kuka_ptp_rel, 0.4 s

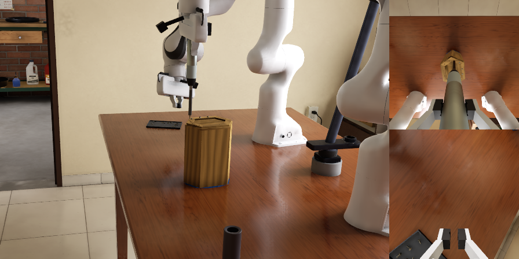R joints -71 1 46 151 32 44 1, 421 -479 130, 0 42 -91, 80 55 25, 10. L joints -48 -9 83 106 9 74 33, 490 1 420, 1 0 -100, 0 -100 0, 31. Camera 860 1435 626, -25 -92 -29, -97 25 3

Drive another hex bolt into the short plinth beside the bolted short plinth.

R: PTP_REL {A1 0.82, A2 9.15, A3 -7.96, A4 0.14, A5 -30.63, A6 -17.81, A7 8.97}
L: GRIP(21.5)
